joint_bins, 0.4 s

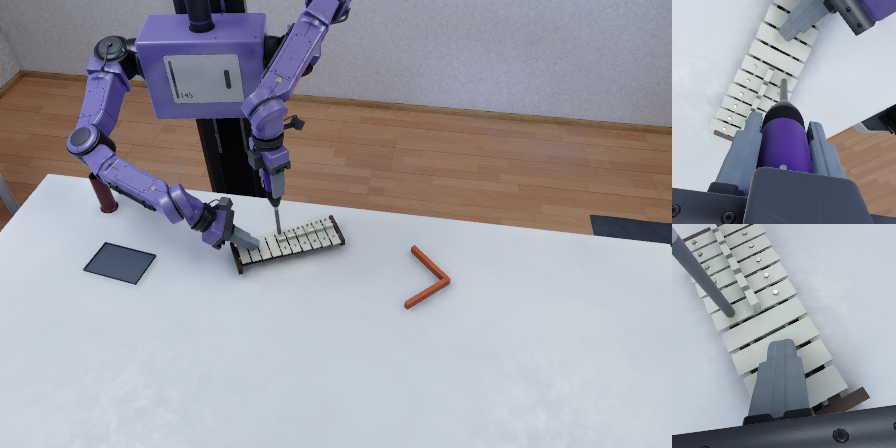R joints 71 9 104 66 83 64 -63, 565 144 48, 0 75 -67, 100 0 0, 0. L joints 151 22 25 96 -10 -79 -5, 517 205 192, 2 -1 -100, -82 -57 -1, 37. Torso joints 620. Base. Camera 1466 340 1040, -70 1 -72, 2 100 -1

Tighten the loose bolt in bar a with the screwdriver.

128 128 128 128 128 128 128 1 130 129 127 131 127 129 128 73 128 128 128 128
